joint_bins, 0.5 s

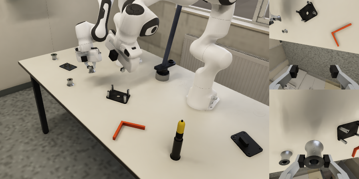R joints -13 -1 28 157 42 26 -38, 441 -251 127, 0 30 -95, -24 93 29, 38. L joints 10 -5 2 123 25 60 0, 568 193 357, 0 -37 -93, 0 93 -37, 68. Camera 1164 944 818, -58 -62 -53, -74 67 4

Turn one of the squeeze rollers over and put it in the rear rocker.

128 117 114 97 188 199 84 91 131 134 121 139 215 129 71 217
